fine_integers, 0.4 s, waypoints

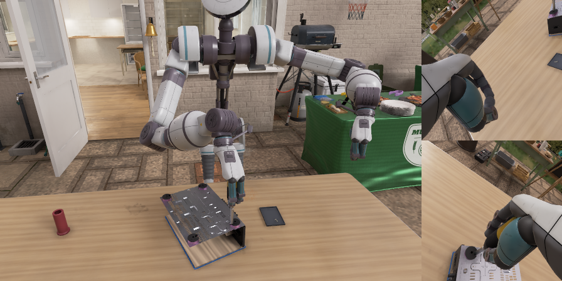R 744 -93 232, -6 2 -100, 100 0 -6, 24, tips 20 34 153, 34 77 154, 8 80 154. L 597 423 254, 0 0 -100, -91 42 0, 0, tips 25 -51 133, 28 -66 135, 9 -55 87. Base. Camera 1485 -258 782, -90 11 -42, 13 99 -1
74418,-9309,23222,-21823,-21864,428,2354,2017,3443,15263,3410,7669,15427,773,8004,15366,59716,42264,25386,-16904,26457,13,0,2456,-5051,13290,2777,-6568,13477,899,-5465,8666,0,0,0

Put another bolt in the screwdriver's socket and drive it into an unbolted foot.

74238,-9340,23220,-21832,-21868,415,864,2168,6539,14168,3132,6344,14953,796,6310,14628,59689,42267,25388,-16900,26462,5,0,2473,-5139,13198,2774,-6498,13393,898,-5468,8682,6,19,3
